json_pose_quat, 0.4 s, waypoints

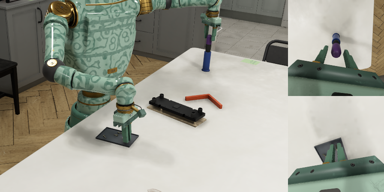R 570 -249 25, 8 3 -100, 33 -94 0, 10. L 229 633 199, 0 0 -100, -99 17 0, 50. Base. Camera 1615 -1150 851, -66 62 -42, 67 74 5
{"right": {"position": [0.570, -0.249, 0.025], "rotation": [0.009, -0.985, -0.168, -0.041], "gripper": 0.010}, "left": {"position": [0.229, 0.633, 0.199], "rotation": [0.000, 0.644, -0.765, 0.002], "gripper": 0.050}, "base": [0.000, 0.000, 0.000]}

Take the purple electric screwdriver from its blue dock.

{"right": {"position": [0.570, -0.249, 0.014], "rotation": [0.009, -0.985, -0.168, -0.042]}, "left": {"position": [0.228, 0.632, 0.150], "rotation": [-0.001, 0.644, -0.765, 0.002]}}
